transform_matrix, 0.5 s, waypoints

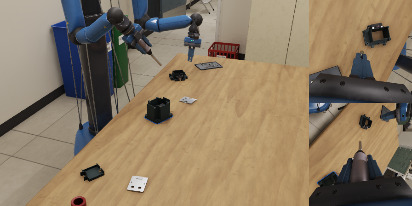R 450 -10 250, 13 63 -76, -2 77 64, 37. L 381 356 89, 12 -27 -95, -73 -68 10, 3. Base. Camera 1672 -908 737, -70 54 -46, 62 79 -2
right matrix: -0.991 -0.024 0.135 0.450 0.068 0.772 0.632 -0.010 -0.119 0.636 -0.763 0.250; gripper: 0.037
left matrix: 0.674 -0.729 0.121 0.381 -0.684 -0.677 -0.274 0.356 0.281 0.102 -0.954 0.089; gripper: 0.003
base: 0.000 0.000 0.000

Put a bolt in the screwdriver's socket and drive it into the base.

right matrix: -0.995 0.001 0.095 0.456 0.066 0.726 0.685 0.028 -0.068 0.688 -0.722 0.240; gripper: 0.027
left matrix: 0.203 -0.976 0.075 0.431 -0.800 -0.209 -0.563 0.230 0.565 0.054 -0.823 0.104; gripper: 0.005
